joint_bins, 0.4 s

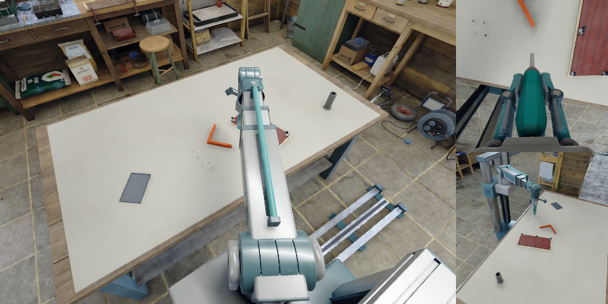R joints 31 94 57 57 2 -94 -45, 547 -286 222, 1 3 -100, 25 -97 -2, 28. Torso joints 680. Base. Camera 18 130 902, 51 -33 -79, -54 -84 0

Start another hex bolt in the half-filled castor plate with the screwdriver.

156 127 143 143 130 130 100 0 128 128 128 128
